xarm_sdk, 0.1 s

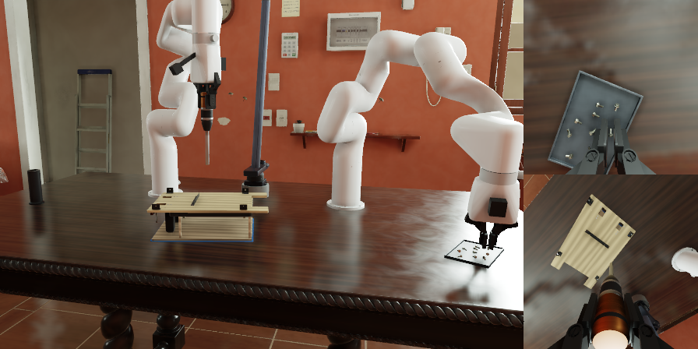R 333 -61 357, -1 -1 -100, -64 -77 1, 34. L 428 677 42, -17 1 -99, 10 100 0, 8. Camera 1505 368 386, -96 -22 -19, -22 97 1
right.set_servo_cartesian([333.4, -60.6, 356.9, 179.1, 0.1, -39.9])
right.set_gripper_position(326)
left.set_servo_cartesian([428.0, 677.3, 42.4, -179.8, -9.9, 174.3])
left.set_gripper_position(76)

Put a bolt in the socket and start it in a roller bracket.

right.set_servo_cartesian([333.4, -60.6, 357.8, 179.1, 0.1, -39.9])
right.set_gripper_position(227)
left.set_servo_cartesian([428.2, 675.9, 38.2, -179.8, -9.9, 174.3])
left.set_gripper_position(86)
